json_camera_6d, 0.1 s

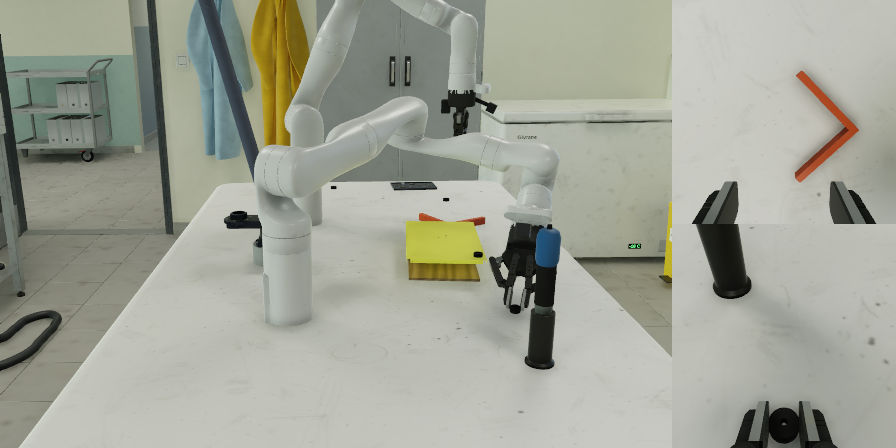R 344 137 1321, -29 83 -48, -93 -11 36, 19. L 344 -224 1925, 1 96 28, -26 27 -93, 58. Camera 1303, -1 -96 -28
{"right": {"position": [0.344, 0.137, 1.321], "rotation": [-0.248, -0.547, -0.799, -0.925, -0.110, 0.363], "gripper": 0.019}, "left": {"position": [0.344, -0.224, 1.925], "rotation": [0.964, 0.060, -0.258, -0.264, 0.271, -0.926], "gripper": 0.058}}

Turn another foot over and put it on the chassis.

{"right": {"position": [0.360, 0.132, 1.318], "rotation": [-0.197, -0.376, -0.905, -0.966, -0.085, 0.245], "gripper": 0.017}, "left": {"position": [0.344, -0.225, 1.925], "rotation": [0.964, 0.059, -0.258, -0.264, 0.272, -0.925], "gripper": 0.058}}
